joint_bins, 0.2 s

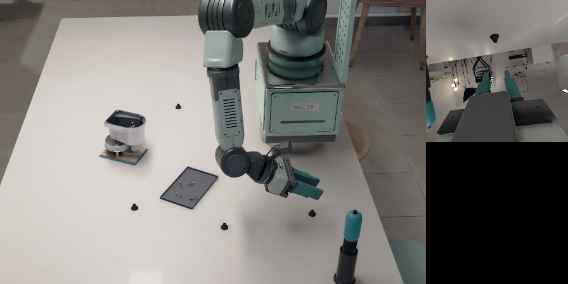R joints -52 67 15 103 46 60 18, 0 368 91, -90 -2 -44, 3 -100 -2, 34. Camera 282 1589 1091, -3 -82 -57, -100 4 -1

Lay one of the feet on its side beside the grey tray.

128 146 123 119 132 129 119 91
